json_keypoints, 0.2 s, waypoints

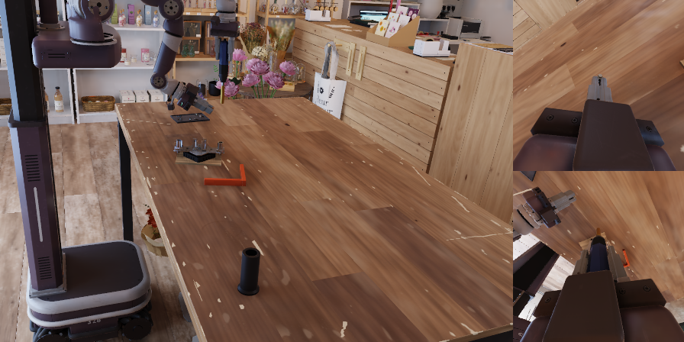R 507 -55 1096, 1 0 -100, 86 -50 1, 34. L 498 72 864, 84 -25 -49, -49 -73 -47, 3. Base. Camera -26 -1707 1426, 35 84 -40, 93 -36 7
{"right": {"points": [506.6, -55.2, 1216.2, 483.9, -41.8, 1096.0, 530.7, -69.1, 1096.4]}, "left": {"points": [397.2, 101.1, 922.7, 492.1, 63.3, 858.8, 503.2, 79.9, 869.5]}, "base": [0.0, 0.0, 0.000]}

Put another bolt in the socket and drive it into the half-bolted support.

{"right": {"points": [506.6, -55.6, 1217.3, 488.1, -44.3, 1097.3, 526.2, -66.5, 1097.4]}, "left": {"points": [392.8, 57.7, 912.9, 490.2, 1.8, 869.5, 500.0, 18.7, 874.3]}, "base": [0.0, 0.2, 0.000]}
